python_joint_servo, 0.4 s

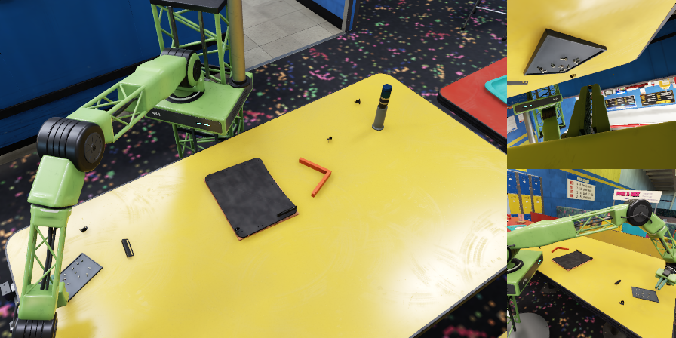R joints -5 68 67 -29 102 -23, 904 -37 824, -70 -55 -46, 61 -79 0, 5. Torso joints 630. Base. Camera 1293 774 1971, -63 -25 -73, -34 94 -3
arm.servo_j([-0.095, 1.188, 1.162, -0.514, 1.782, -0.399])
arm.gripper.move(0.005)
torso.move(0.630)
base.move(0.000, 0.000, 0.000)

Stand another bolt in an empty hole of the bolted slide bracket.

arm.servo_j([-0.094, 1.160, 1.165, -0.518, 1.808, -0.413])
arm.gripper.move(0.000)
